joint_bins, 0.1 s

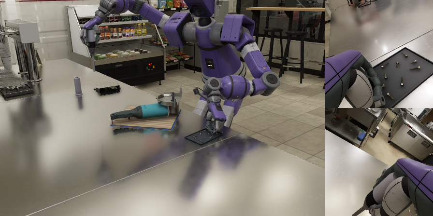R joints -2 128 37 88 92 -62 52, 596 -377 359, 4 0 -100, 92 -40 4, 29, tips 15 24 124, 24 68 126, 6 69 125, -10 44 56. L joints 47 46 -35 113 7 -92 110, 508 297 -1, 28 -13 -95, -40 -92 1, 0, tips 17 -39 106, 19 -52 108, 6 -45 63, -10 -43 56. Torso joints 376. Base. Camera 1572 925 572, -72 -61 -34, -64 77 -2

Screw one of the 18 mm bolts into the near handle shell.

128 128 128 128 128 128 128 39 128 128 128 128 128 128 128 128 128 128 128 128 128 128 128 128 128 128 128 0 129 128 129 128 128 128 128 128 128 128 128 128 128 128 128 128
